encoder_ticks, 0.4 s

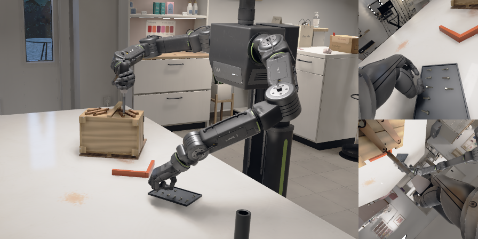R joints 69 61 -80 107 -32 30 9, 538 -102 292, 78 60 -15, -62 75 -22, 0, tips 14 41 101, 19 46 104, 4 30 99, -11 39 103, -22 38 90. L joints 51 56 -80 79 98 -29 -17, 534 275 24, -11 -20 -97, -88 47 0, 3, tips 15 -28 90, 15 -51 91, 6 -37 62, -9 -34 55, -18 -33 50. Torso joints 747. Base. Camera 1152 1484 622, -47 -84 -26, -88 48 4
2832,2739,1132,3261,1686,2389,2154,0,14,41,101,19,46,104,4,30,99,-11,39,103,-22,38,90,2629,2689,1140,2949,3161,1716,1856,3,15,-28,90,15,-51,91,6,-37,62,-9,-34,55,-18,-33,50,747,0,0,2048

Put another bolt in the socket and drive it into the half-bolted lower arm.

2838,2742,1133,3264,1685,2389,2159,0,18,56,93,16,29,96,5,29,99,-11,39,103,-22,37,90,2629,2691,1140,2951,3160,1716,1857,4,15,-28,90,15,-51,91,6,-37,62,-9,-34,55,-18,-33,49,747,0,0,2048
